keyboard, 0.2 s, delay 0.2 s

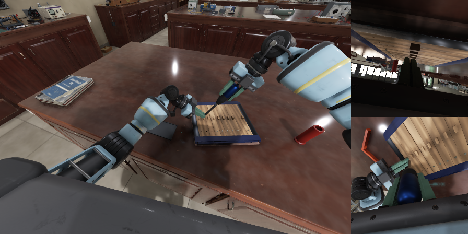R 217 318 393, -42 91 5, 84 41 -35, 35. L 141 457 402, 81 58 -9, 11 0 99, 2. Base. Head 12 50. Camera 522, 0 76 65, 100 0 0

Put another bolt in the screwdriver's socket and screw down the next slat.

R> f1 s1 x10
